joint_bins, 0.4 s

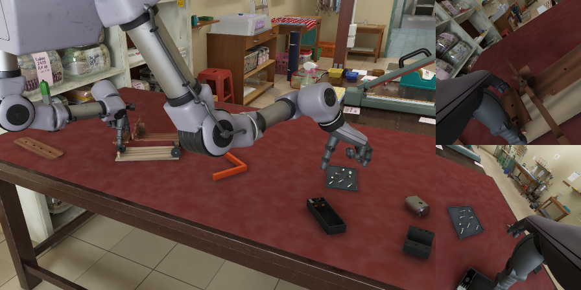R joints 17 12 75 -11 -62 38, 569 -421 914, 0 0 -100, 81 -59 0, 96, tips 15 -11 123, 26 103 125, 5 106 125, -11 40 66, -27 38 59. L joints -13 0 96 -30 -58 55, 379 341 838, -1 1 -100, -72 -70 0, 96, tips 15 10 124, 26 -101 126, 5 -103 125, -11 -40 65, -27 -38 59. Torso joints 593. Base. Camera -318 -758 1391, 67 60 -43, 66 -75 -1

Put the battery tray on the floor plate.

111 126 120 121 151 140 206 128 135 128 127 122 128 128 120 128 128 128 128 128 128 128 128 128 166 143 101 95 255 128 128 128 128 128 128 128 128 128 128 128 128 128 128 128 128 128 128 128
